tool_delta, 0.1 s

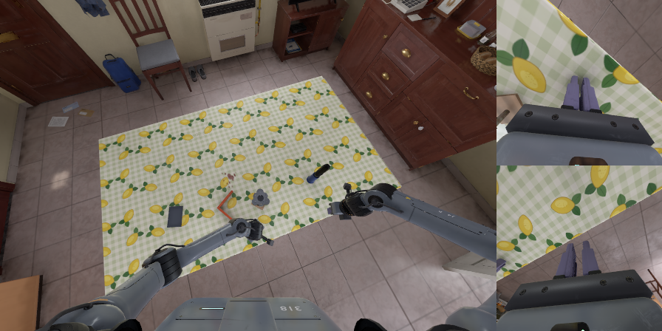R 401 811 83, 0 100 -1, 100 0 0, 16. L 34 969 -11, 4 100 -4, -69 0 -72, 9. Base. Head 0 69. Camera 984, 0 93 36, 100 0 0

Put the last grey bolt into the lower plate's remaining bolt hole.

R500500500 L500500502500500500501 B500500500 E499500
